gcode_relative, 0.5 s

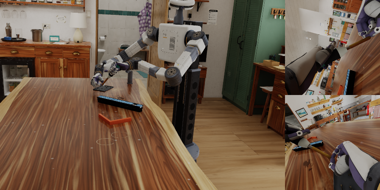R 573 -200 46, -3 86 -51, 99 11 13, 0, tips 18 40 106, 19 53 107, 7 45 63, -10 43 56, -22 42 51. L 584 -74 147, 74 31 -60, -66 55 -52, 0, tips 64 -96 78, 21 -40 88, 6 -35 79, -11 -32 71, -27 -33 67. Base. Camera 1687 1488 574, -64 -72 -28, -76 65 5

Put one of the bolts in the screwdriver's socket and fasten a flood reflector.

T1 G91 G1 X1.5 Y0.7 Z-0.3 A1.6 B-5.7 C-6.9 S0.0
T1 M100 (index) 0.0 -0.1 -1.0
T2 G91 G1 X-5.2 Y0.1 Z-4.9 A-0.9 B4.6 C5.0 S0.0
